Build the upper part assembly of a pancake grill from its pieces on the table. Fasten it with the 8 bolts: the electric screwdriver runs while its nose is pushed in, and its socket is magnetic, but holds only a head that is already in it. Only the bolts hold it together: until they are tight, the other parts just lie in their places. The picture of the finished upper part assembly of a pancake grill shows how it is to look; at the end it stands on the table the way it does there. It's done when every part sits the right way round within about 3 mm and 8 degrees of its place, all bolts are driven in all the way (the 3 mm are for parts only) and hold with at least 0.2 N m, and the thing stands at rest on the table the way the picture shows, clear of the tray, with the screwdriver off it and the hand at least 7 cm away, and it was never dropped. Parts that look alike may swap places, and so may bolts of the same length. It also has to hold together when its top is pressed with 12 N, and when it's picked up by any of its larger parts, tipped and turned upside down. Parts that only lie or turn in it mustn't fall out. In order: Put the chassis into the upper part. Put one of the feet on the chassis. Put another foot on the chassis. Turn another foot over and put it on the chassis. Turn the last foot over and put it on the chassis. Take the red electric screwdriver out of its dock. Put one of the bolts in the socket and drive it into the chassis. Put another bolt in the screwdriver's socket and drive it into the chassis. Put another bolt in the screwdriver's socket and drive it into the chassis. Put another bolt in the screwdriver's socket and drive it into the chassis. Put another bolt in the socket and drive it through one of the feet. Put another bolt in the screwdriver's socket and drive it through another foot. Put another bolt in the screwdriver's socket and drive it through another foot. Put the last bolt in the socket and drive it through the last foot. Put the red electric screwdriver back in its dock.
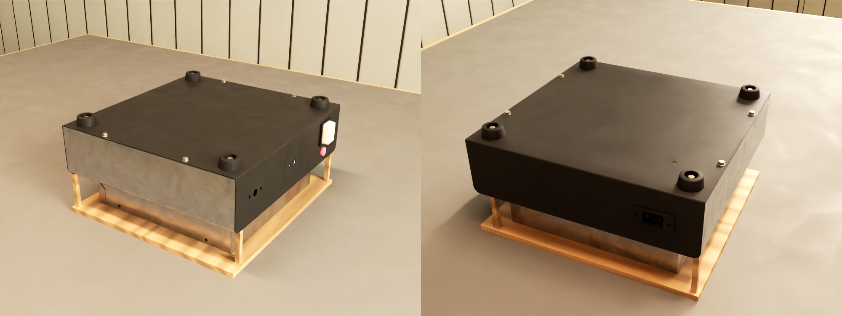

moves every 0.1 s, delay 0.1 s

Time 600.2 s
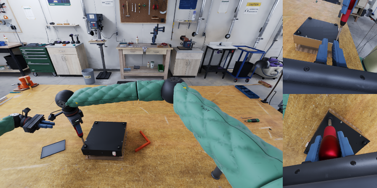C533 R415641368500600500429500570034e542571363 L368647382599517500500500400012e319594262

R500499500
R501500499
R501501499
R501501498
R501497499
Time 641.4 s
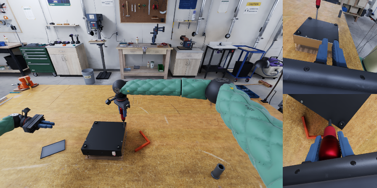C533 R472645406500600501429499570034e591571364 L367647382599517500500500400012e318594262

R501494498
R501489498
R501485499
R507481496
R519480490
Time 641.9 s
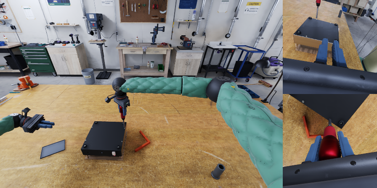C533 R473641405500600501429500570034e592570363 L367647382599517500500500400012e318594261

R532481485
R542485482
R547489480500499500500
R549492478
R549494478
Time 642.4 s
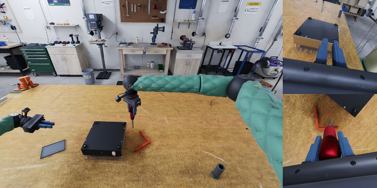C533 R492634397500600501428499570034e610566359 L367646382598517500500500400012e318594261

R549494478499499500500
R549495478e540497480
R550496478 Le505508509
R550496478e540498476
R550498477500499500500 Le503513507
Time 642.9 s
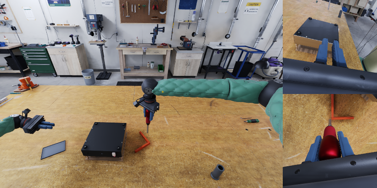C533 R517634386500600501427499569034e635565348 L367648382598517500500500400012e318594262

R549493479500499500500e537496473
R550498477 Le503513507
R549493479500499500500e536495469
R549498477
R549494479
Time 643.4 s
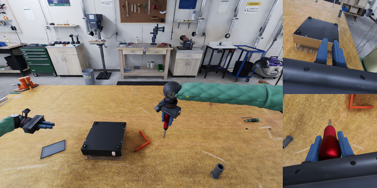C533 R543632375499600501426499567034e658564330 L366648382599517500500500400012e318595262

R549497478
R548496479499499500500
R549495478e530496459
R548495478 Le503508507
R548495479500499499500e526498457
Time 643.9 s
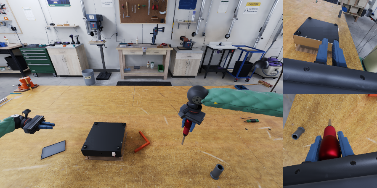C533 R568633365499600500426499567034e678564307 L366649382599517500500500400012e318596263

R548497479 Le502510506
R548494480e522495454
R548499478500499500500 Le502511506
R548496479e519496450
R550502477
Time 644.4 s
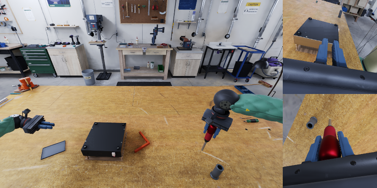C533 R593631354500600501424499565034e692562280 L366648383598517500500500400012e318594263

R548500479500499500500
R544510480
R539516483
R527520488
R511519495
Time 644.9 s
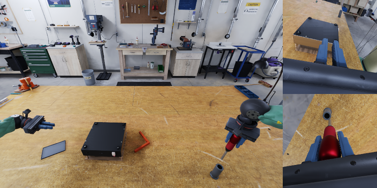C533 R616637345499600501424499565034e699563253 L366649383598517500500500400012e317596264

R503515499
hold
hold
hold
R500498498
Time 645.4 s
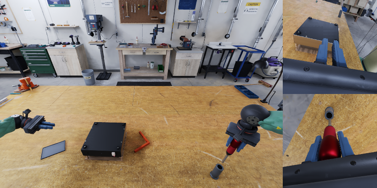C533 R618642344500600500424500565034e700564250 L366649383598517500500500400012e318596264

hold
hold
hold
hold
hold
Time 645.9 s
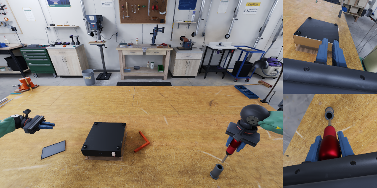C533 R617642344500600500424500565034e700564251 L366649383598517500500500400012e318596264

hold
hold
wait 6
R499506496
R498516494
R497524494
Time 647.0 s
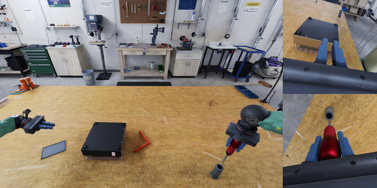C533 R617643344500600500424499565034e700564251 L366649383598517500500500400012e318596264

R498528495
R499529496
R500530497
R501529499
R501528499
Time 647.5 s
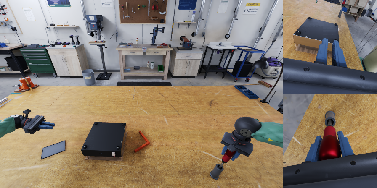C533 R616659342500600500424500565034e699567254 L366649383598517500500500400012e318596264

R501524498
R501519499
R500511499
hold
hold
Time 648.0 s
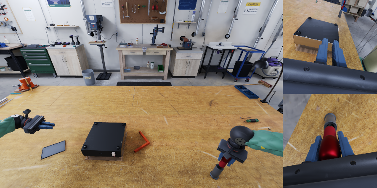C533 R616671342500600500424500565034e698570257 L366649383598517500500500400012e318596264

hold
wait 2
R501499499
R501501499
R500504499
R500504499
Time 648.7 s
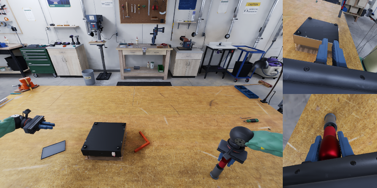C533 R616672342500600500424500565034e698570257 L366649383598517500500500400012e318596264

R501503499
R501503499
R501503498
R501503498
R501497498
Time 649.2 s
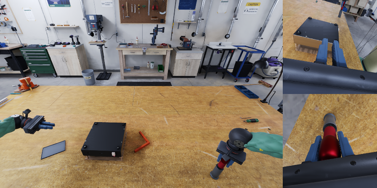C533 R616674342500600501424499565034e698571258 L366649383598517500500500400012e318596264

hold
hold
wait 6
R500499498500500500527
hold
hold
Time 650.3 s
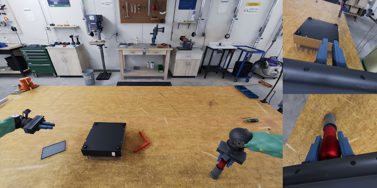C533 R616674342500600501424499565034e698571258 L366649383598517500500500400012e318596264

R501499498
hold
hold
R501495499
R501487499
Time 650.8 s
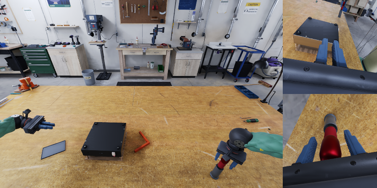C533 R616674342500600501424499565061e698571258 L366649383598517500500500400012e318596264

R500477499
R500468499
R501463499
R501461499
R501460499
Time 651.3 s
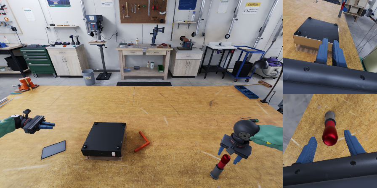C533 R616659342500600501424499565061e699568254 L366649383598517500500500400012e318596264

R500461499
R501467499
R501476499
R500484499
hold
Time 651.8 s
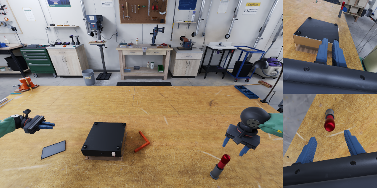C533 R616642342500600501424499565061e700564249 L366649383599517500500500400012e318596264

hold
hold
hold
R501499499
hold
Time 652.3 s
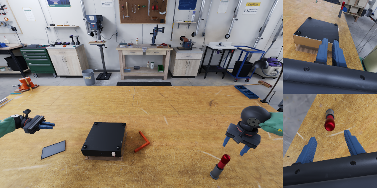C533 R616642342500600501424499565061e700564249 L366649383598517500500500400012e318596264

hold
hold
hold
hold
hold
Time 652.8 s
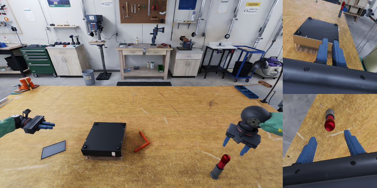C533 R616642342500600501424499565061e700564249 L366649383598517500500500400012e318596264

done
